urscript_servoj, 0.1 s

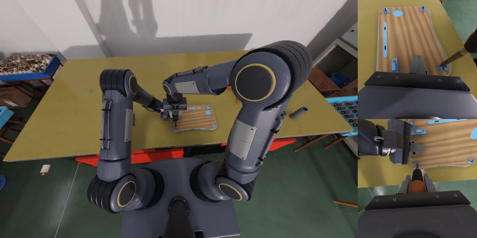R joints -45 34 -16 105 -11 52 39, 394 -18 166, 1 0 -100, 0 -100 0, 34. L joints -19 65 -20 90 63 58 36, 459 -39 26, -20 -75 -64, -97 25 0, 0. Torso joints 480. Base. Camera 40 -6 718, 51 -5 -86, -9 -100 0
servoj([-0.7837, 0.5952, -0.2748, 1.8376, -0.1940, 0.9053, 0.6736]) # right
rq_move(175) # right
servoj([-0.3239, 1.1311, -0.3517, 1.5763, 1.0914, 1.0049, 0.6228]) # left
rq_move(255) # left
set_torso([0.480])
set_base([0.000, 0.000, 0.0000])

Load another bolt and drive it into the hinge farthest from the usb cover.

servoj([-0.7905, 0.5766, -0.2742, 1.8268, -0.1939, 0.9349, 0.6740]) # right
rq_move(199) # right
servoj([-0.3342, 1.1259, -0.3632, 1.5839, 1.0943, 1.0064, 0.6256]) # left
rq_move(246) # left
